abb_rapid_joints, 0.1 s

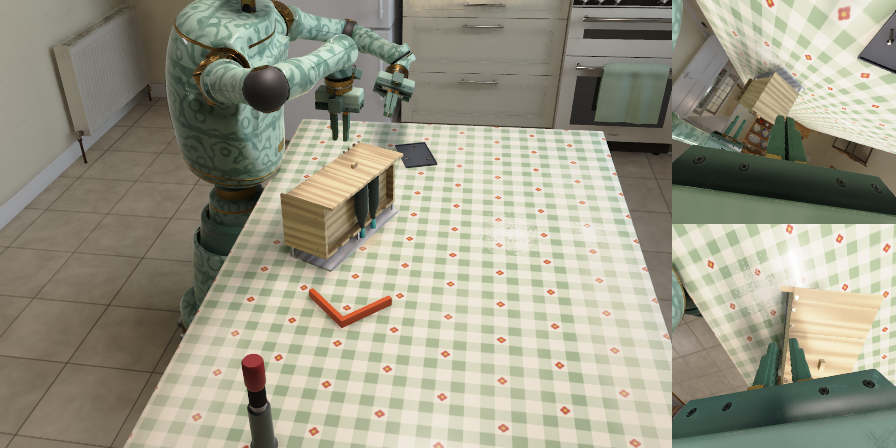R joints 125 54 -103 133 -108 104 -41, 377 -205 985, -1 -1 -100, 100 -9 0, 16. L joints 68 54 -68 109 137 -57 -26, 458 83 928, -5 -89 -45, 94 11 -32, 2. Torso joints 255. Base. Camera 699 -1741 1723, -18 82 -54, 98 19 -4
T_ROB_R: MoveAbsJ [124.9,53.9,-103.1,132.6,-108.1,103.6,-40.6], vmax, fine, tool0;
T_ROB_R: g_MoveTo 16.1;
T_ROB_L: MoveAbsJ [67.8,53.6,-67.8,109.2,137.2,-57.2,-25.7], vmax, fine, tool0;
T_ROB_L: g_MoveTo 1.7;
Set_torso [255.0];
Set_base [0.0,0.0,0.0];

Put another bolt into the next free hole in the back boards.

T_ROB_R: MoveAbsJ [123.5,44.1,-99.4,128.0,-106.0,103.0,-35.0], vmax, fine, tool0;
T_ROB_L: MoveAbsJ [63.2,52.7,-61.9,111.4,138.7,-57.5,-41.5], vmax, fine, tool0;
T_ROB_L: g_MoveTo 0.3;
Set_torso [248.0];
Set_base [-0.2,0.0,0.0];
